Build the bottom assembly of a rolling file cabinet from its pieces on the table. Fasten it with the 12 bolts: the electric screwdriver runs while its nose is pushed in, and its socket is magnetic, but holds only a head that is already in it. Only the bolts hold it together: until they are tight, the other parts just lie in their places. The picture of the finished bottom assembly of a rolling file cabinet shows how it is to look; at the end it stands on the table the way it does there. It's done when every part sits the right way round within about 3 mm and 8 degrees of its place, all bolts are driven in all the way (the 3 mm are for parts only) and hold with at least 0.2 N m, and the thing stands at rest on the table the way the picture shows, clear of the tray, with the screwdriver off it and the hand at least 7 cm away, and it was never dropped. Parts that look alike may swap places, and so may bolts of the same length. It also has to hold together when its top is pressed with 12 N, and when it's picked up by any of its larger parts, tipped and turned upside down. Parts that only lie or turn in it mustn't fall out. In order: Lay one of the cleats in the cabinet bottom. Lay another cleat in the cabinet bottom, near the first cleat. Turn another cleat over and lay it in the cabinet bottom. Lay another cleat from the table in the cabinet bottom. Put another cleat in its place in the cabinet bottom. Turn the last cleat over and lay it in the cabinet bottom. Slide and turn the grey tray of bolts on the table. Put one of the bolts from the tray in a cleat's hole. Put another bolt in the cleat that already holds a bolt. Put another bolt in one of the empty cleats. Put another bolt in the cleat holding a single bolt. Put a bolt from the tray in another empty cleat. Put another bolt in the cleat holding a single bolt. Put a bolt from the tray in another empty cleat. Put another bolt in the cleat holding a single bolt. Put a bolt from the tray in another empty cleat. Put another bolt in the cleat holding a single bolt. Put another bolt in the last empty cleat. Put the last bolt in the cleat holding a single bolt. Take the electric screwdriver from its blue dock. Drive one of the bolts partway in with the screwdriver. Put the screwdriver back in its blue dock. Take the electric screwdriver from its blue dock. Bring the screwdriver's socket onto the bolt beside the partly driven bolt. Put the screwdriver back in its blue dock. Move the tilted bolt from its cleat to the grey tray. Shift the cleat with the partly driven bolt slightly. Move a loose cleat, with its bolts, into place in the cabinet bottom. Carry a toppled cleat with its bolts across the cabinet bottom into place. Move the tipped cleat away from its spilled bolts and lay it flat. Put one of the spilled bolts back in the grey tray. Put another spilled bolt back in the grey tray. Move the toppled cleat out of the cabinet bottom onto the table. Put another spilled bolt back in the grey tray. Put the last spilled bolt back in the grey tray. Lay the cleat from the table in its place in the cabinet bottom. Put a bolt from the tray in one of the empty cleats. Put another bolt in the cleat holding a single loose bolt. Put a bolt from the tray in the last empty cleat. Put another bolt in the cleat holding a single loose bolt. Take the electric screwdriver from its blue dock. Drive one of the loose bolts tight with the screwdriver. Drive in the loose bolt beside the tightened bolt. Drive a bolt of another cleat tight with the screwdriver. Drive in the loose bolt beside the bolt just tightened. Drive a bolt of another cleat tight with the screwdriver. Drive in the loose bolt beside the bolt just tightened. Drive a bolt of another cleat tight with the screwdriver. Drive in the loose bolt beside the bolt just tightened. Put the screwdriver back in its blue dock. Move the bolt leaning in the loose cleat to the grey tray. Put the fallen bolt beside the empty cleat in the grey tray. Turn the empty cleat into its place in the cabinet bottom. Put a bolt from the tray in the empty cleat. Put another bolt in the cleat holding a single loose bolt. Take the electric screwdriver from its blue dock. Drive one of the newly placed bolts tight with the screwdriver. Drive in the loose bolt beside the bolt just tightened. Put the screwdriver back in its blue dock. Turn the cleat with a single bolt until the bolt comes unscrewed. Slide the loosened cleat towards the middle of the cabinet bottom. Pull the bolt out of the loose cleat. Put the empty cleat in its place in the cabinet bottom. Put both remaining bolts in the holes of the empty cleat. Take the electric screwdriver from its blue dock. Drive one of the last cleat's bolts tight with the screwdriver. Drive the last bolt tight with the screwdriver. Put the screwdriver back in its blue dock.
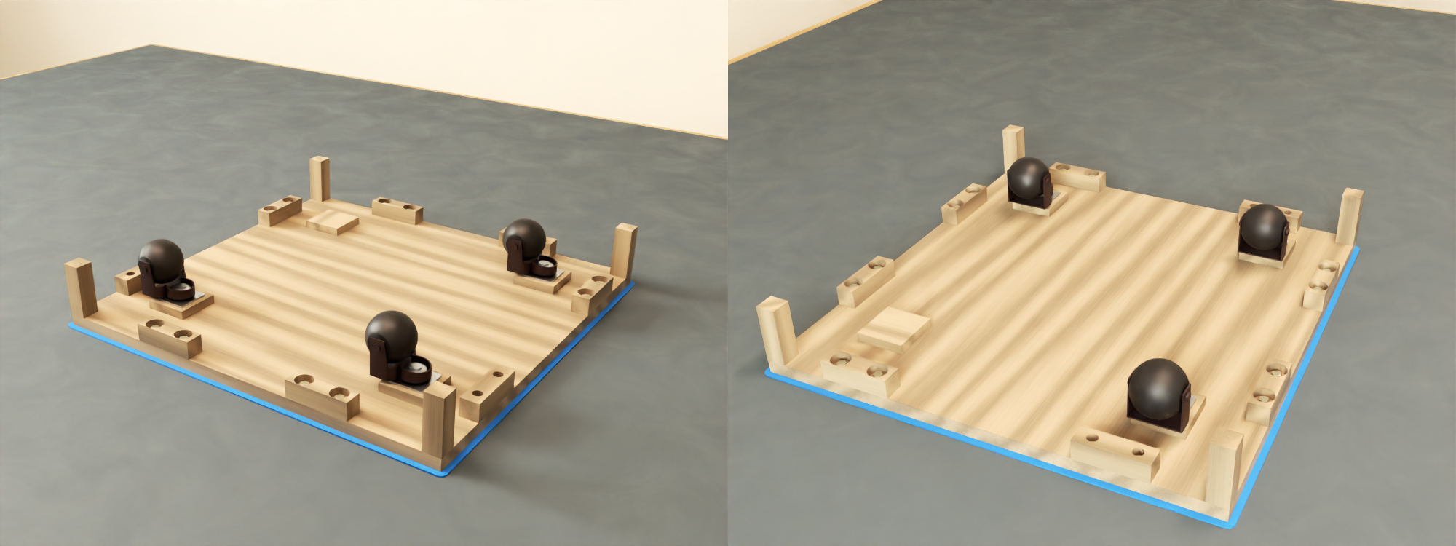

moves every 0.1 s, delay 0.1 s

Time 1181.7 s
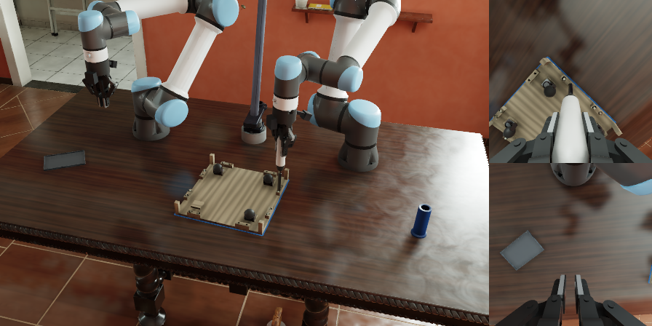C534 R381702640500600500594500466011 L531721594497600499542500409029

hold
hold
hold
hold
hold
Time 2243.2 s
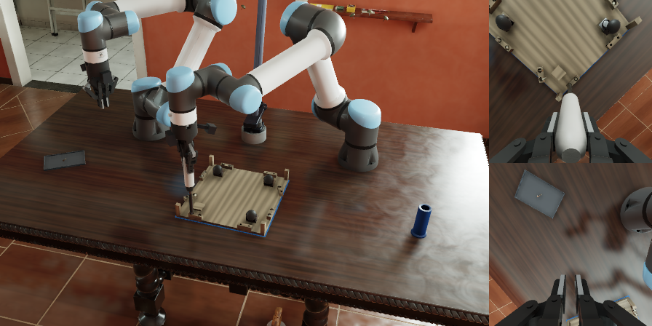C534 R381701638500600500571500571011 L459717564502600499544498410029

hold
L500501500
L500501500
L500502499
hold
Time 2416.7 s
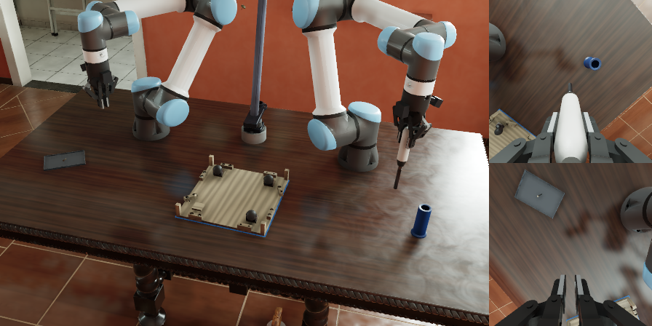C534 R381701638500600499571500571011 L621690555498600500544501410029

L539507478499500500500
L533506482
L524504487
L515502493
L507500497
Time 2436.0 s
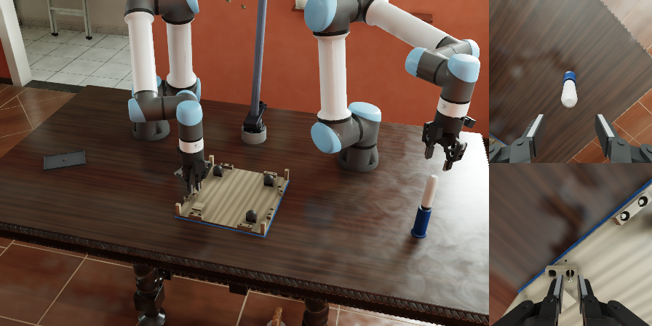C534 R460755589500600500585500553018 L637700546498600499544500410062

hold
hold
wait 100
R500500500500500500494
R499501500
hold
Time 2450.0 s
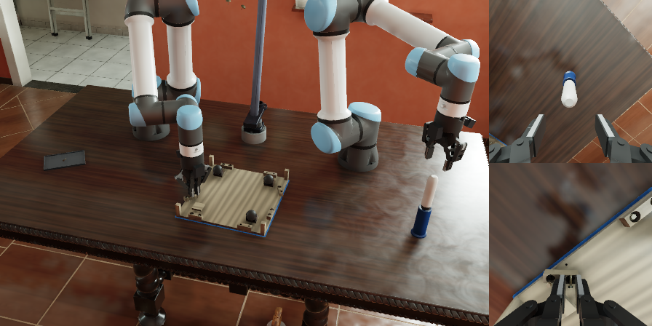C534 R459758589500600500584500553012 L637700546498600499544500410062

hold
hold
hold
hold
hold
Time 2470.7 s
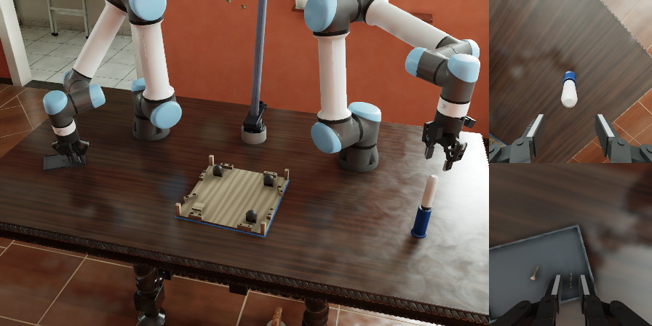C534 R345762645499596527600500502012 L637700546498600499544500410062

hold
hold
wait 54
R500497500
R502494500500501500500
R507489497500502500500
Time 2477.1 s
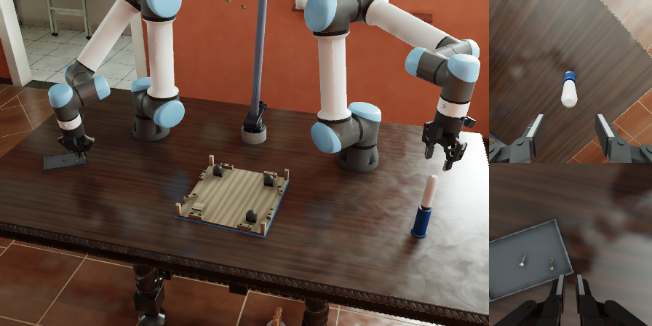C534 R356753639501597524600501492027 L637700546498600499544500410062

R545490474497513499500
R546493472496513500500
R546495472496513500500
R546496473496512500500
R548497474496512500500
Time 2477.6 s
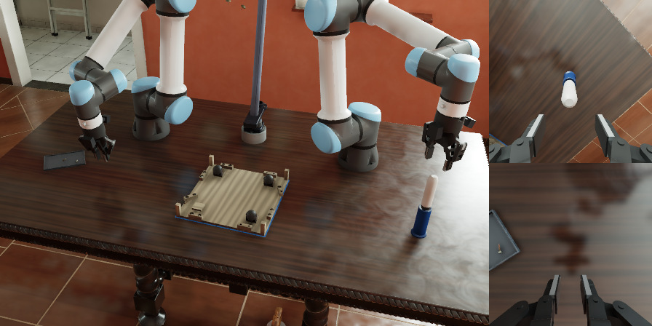C534 R380748624504598518595502469026 L637700546498600499544500410062

R550497474496513500500
R551497474496513500500
R550498474496512500500
R547500473496512500500
R545500471496513501500
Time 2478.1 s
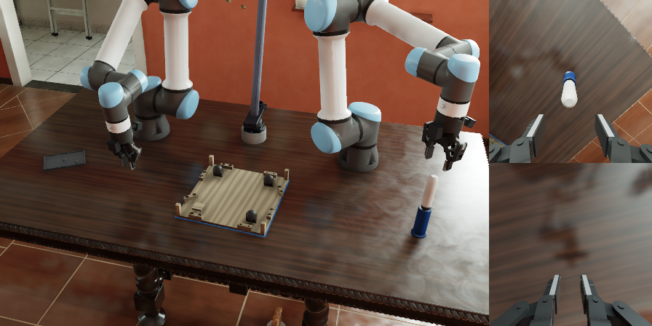C534 R407746610505599511585501448026 L637699546498600499544500410062

R545501472497513501500
R547501472497512501500
R548503472497512501500
R547506472496512501500
R546510473496513501500
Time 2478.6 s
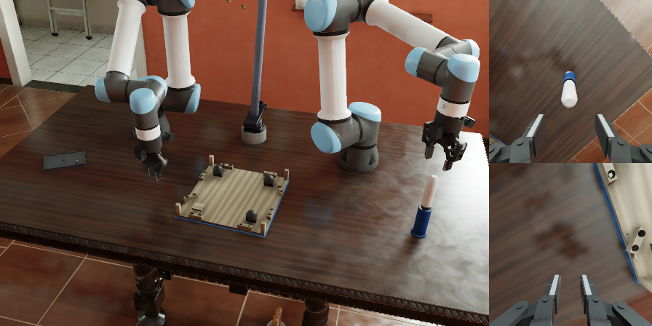C534 R432747595503600505571502430026 L637699546498600499544500410062

R543512475497512501500
R537513477497510501500
R530513480498508501500
R521510486498506500500
R513506492498504500500
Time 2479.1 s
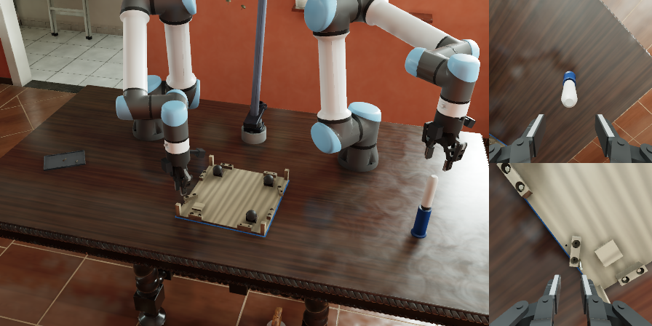C534 R452753583500600501557501418026 L637700546498600499544500410062

R506503497
L500500500
hold
hold
R500500499
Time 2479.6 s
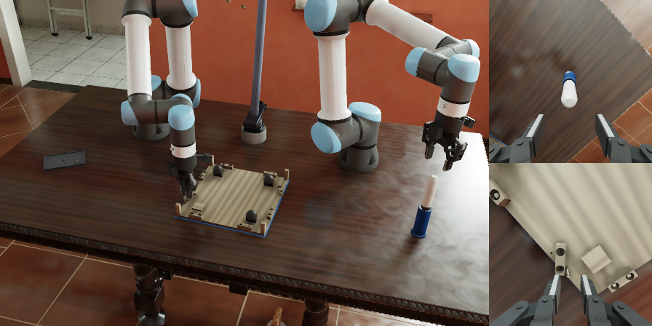C534 R454754582500600499555500416026 L637700546498600499544500410062

hold
hold
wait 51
R500500500500500500486
R498501499500499500500
R496503499500496500500
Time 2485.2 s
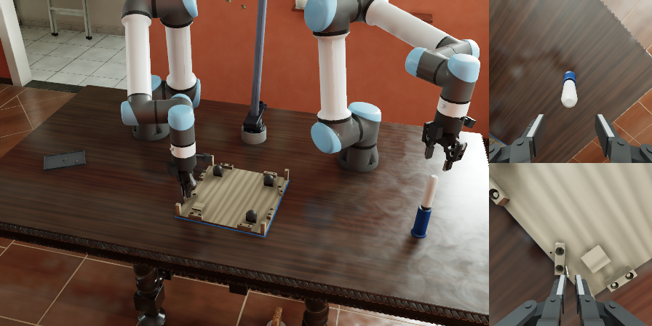C534 R454754581500600499555499417012 L637700546498600499544500410062

R494506498500494500500
R492507497500492500500
R493507497500493500500
R496505498500496500500
R498503499
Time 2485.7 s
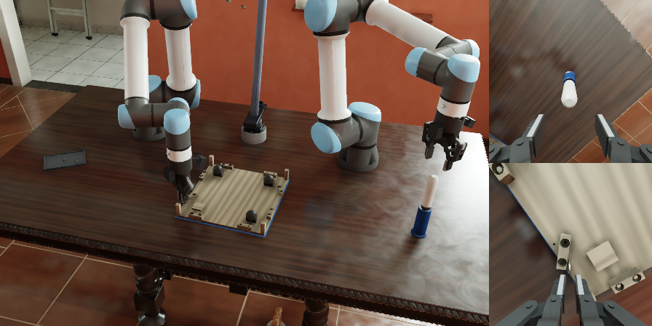C534 R450758580500600499564500423012 L637700546498600499544500410062

hold
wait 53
R500501500
R500502500
R500504501
R500505501
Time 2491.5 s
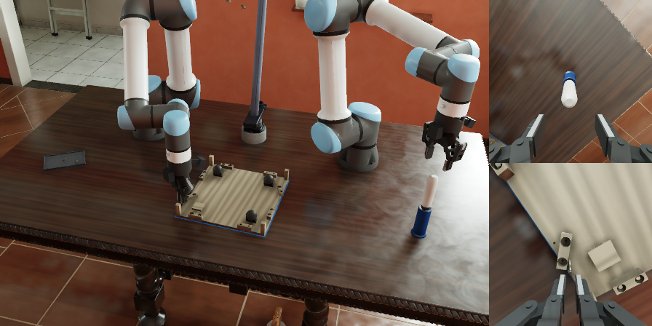C534 R450758580500600499564499423012 L637700546498600499544500410062

R501505500
R501504500
R500504500
R500505500
R500504500
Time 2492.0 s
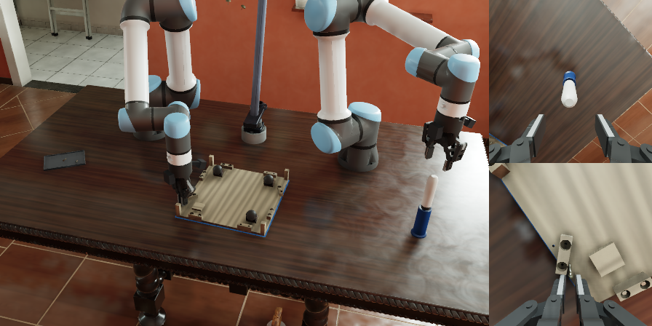C534 R450761580500600499564500423012 L637700546498600499544500410062

hold
hold
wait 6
R500499500500500500488
R500498500
hold
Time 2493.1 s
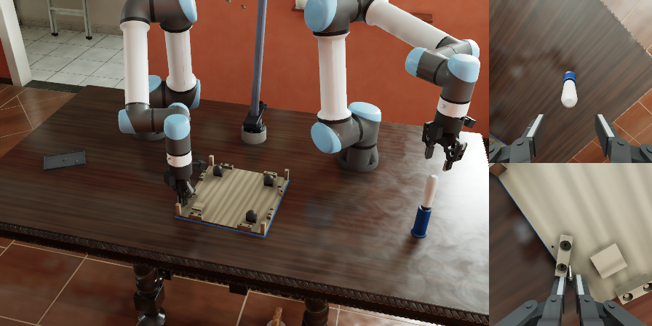C534 R450761580500600499564499423006 L637700546498600499544500410062

hold
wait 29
R500497500
R500493500
R499486500
R498480501501499500500
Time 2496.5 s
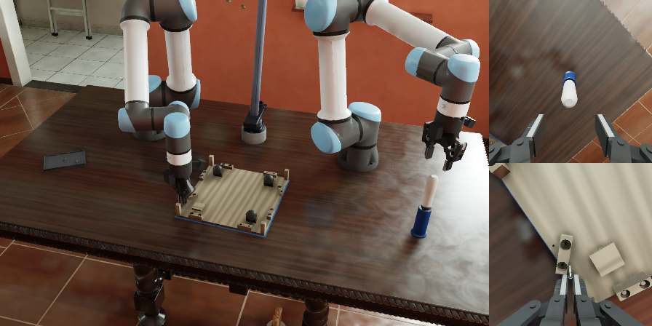C534 R450759580500600499564499423006 L637700546498600499544500410062

R495473504501497500500
R490469509500496500500
R483471517500495500500
R476478526501493500500
R470488533501492500500
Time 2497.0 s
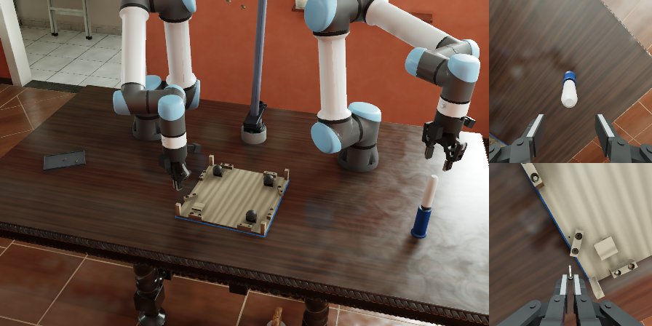C534 R446746584500600499569499427006 L637700546498600499544500410062

R465496537501492501500
R461500538501492501500
R460500537501492501500
R460500537500492501500
R461499537501492501500
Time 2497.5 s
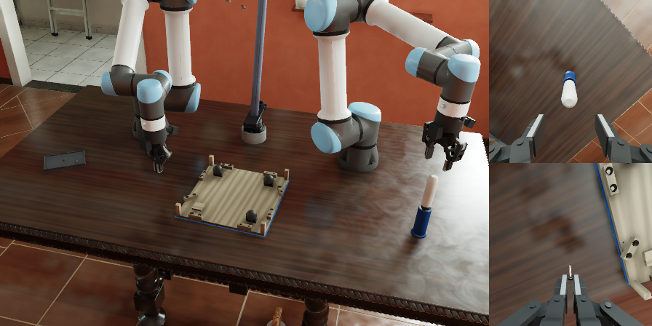C534 R425743605501600499580499440006 L637700546498600499544500410062

R461499538501492501500
R461500538501492501500
R460500537501492501500
R459500534501493501500
R458501529501493501500
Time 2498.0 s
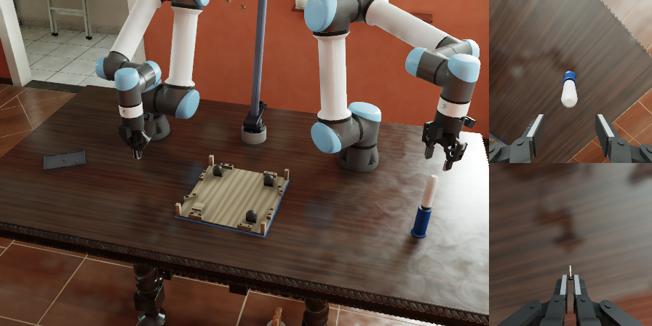C534 R404742626501600499588499452006 L637700546498600499544500410062

R455502525501492501500
R451501519501492501500
R449500515501492501500
R446499512501492501500
R445499511501492502500
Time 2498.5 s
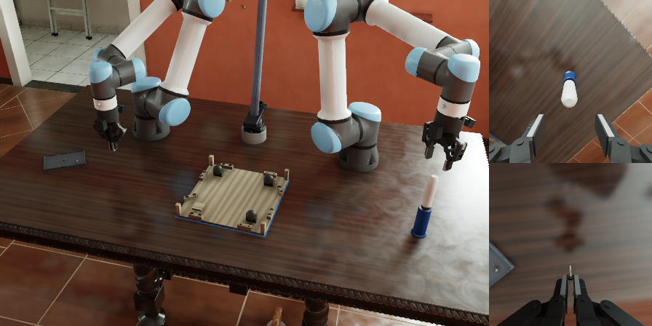C534 R378743637501600499594499466006 L637700546498600499544500410062

R446500511501492501500
R446500511500492501500
R447500510500492501500
R448499509501492501500
R448500509501492502500
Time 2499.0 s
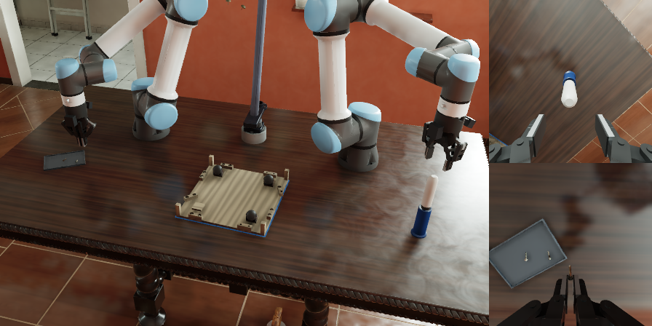C534 R350743643501600500598499480006 L637700546498600499544500410062

R449503509500492501500
R453511508500492501500
R459520506500492501500
R470528503500493501500
R480532502500494501500
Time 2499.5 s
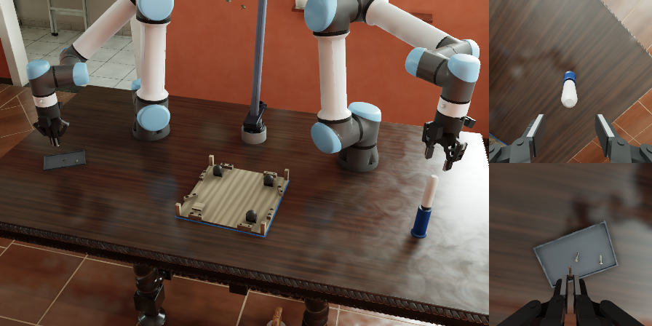C534 R326748647501600500600499495006 L637700546498600499544500410062

R489529501500495502500
R495521500500497502500
R498512500500498501500
hold
hold
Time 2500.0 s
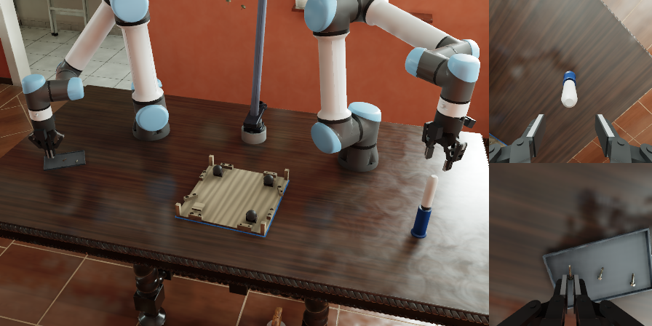C534 R321759648500600500600500502006 L637700546498600499544500410062

hold
hold
R499500500
hold
R500501500
R500503500
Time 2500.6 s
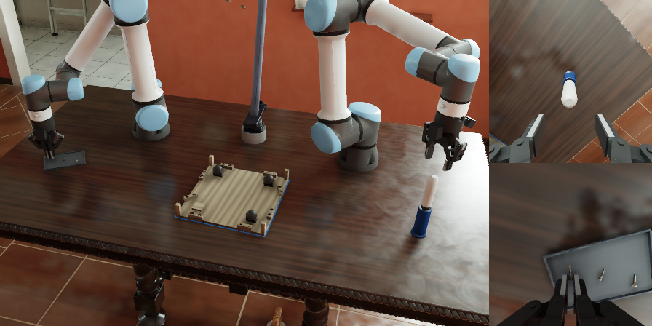C534 R321760648500600500600500502006 L637700546498600499544500410062

R500504500
R500505500
R500504500
R500504500
R500505500
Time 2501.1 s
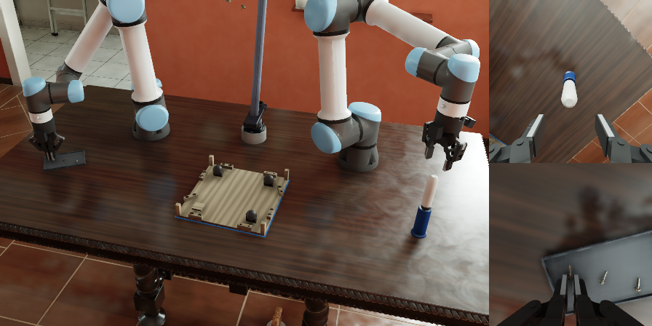C534 R321762648500600500600500502006 L637700546498600499544500410062

R501505500
R501504500
R500502500
hold
R500500500
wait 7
R500500500500500500514
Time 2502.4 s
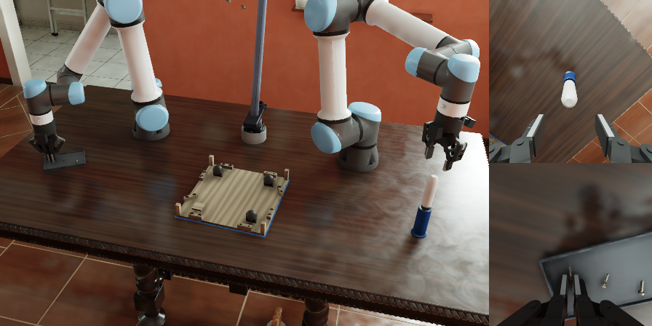C534 R321763648500600500600500502006 L637700546498600499544500410062

R500500500500500500506
hold
hold
hold
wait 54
R500498500
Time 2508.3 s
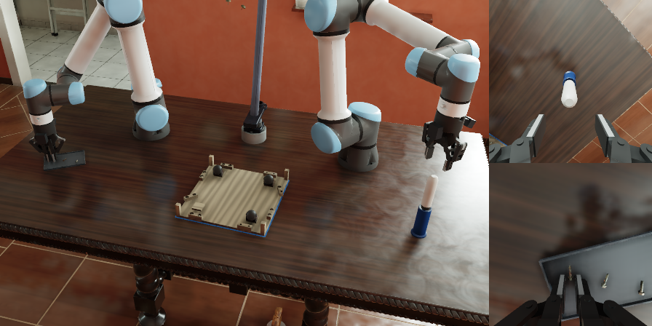C534 R321763648500600500600500502012 L637700546498600499544500410062

R500496500
R504493498499500500500
R510490495499499500500
R519488491499498500500
R528487488498497500500
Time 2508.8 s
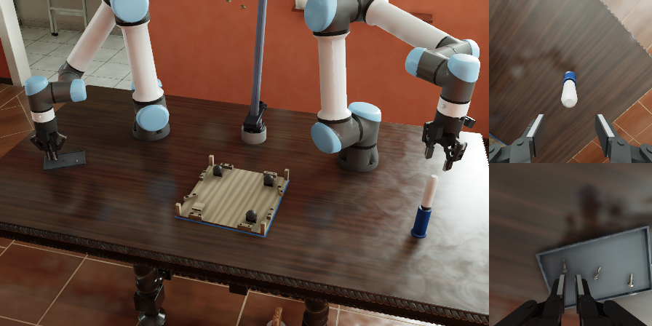C534 R326759645499600499600501503012 L637700546498600499544500410062

R537487484497496500500
R543489480497495499500
R547490479497495499500
R547490480496495499540
R547490480496494499540
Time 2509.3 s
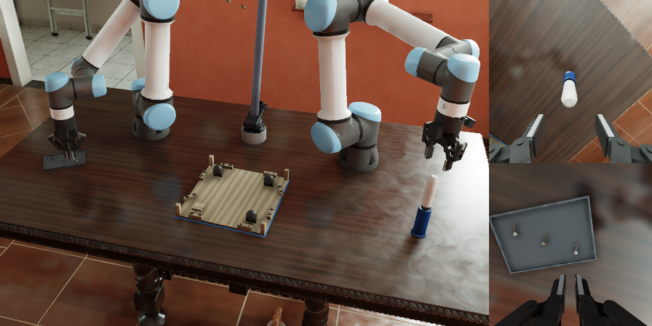C534 R349753635500600493599501512012 L637700546498600499544500410062

R548491479496494498540
R548493478496495498523
R548495478496495498500
R548496479496495498500
R548497479496495498500
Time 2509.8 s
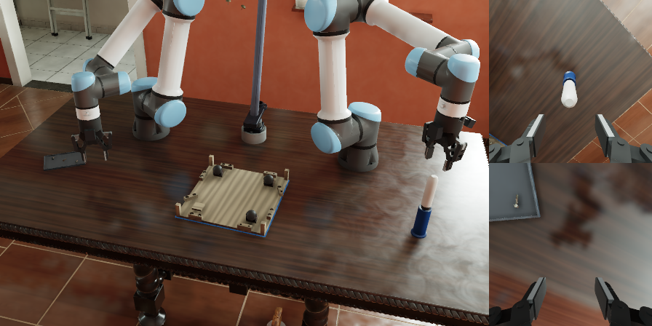C534 R375749624502599487598501522062 L637700546498600499544500410062

R549497478496494498500
R549496479496494498500
R549497480496495498500
R549500479496495498500
R549502478496494498500
